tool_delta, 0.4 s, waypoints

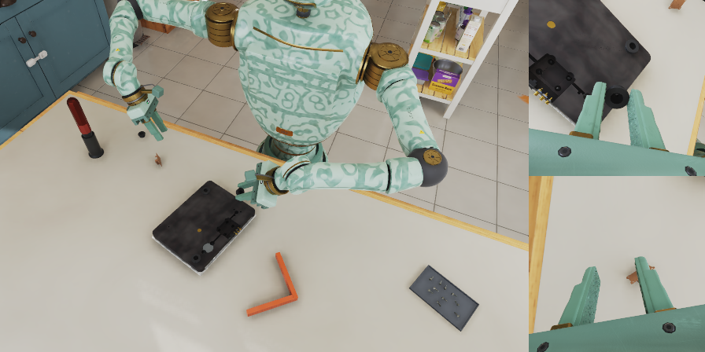R -290 812 820, 41 90 -18, -6 -17 -98, 38. L -27 794 586, -65 71 28, 13 -26 96, 24. Base. Camera 1671, 3 78 63, 100 -4 0

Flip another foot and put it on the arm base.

R421439481520460486500 L486494510504461554497 B500500500
